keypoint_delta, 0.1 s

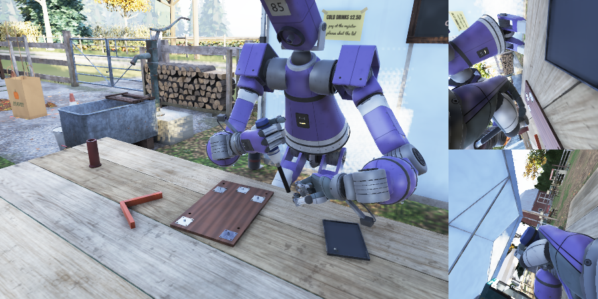R 165 210 752, 91 -41 3, 0 -7 -100, 0, tips 35 64 102, 20 38 68, 6 36 68, -9 33 62. L 182 424 737, -87 46 16, -22 -9 -97, 0, tips 18 -41 105, 19 -54 107, 6 -44 64, -10 -42 56. Base. Camera 498, 0 35 94, 100 0 0

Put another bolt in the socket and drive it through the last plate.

R503499500500502500500502500t499502499i501507488m500508491r499510491 L499499500499501500499501500t500497499i500503499m500500500r500500500 B500500500
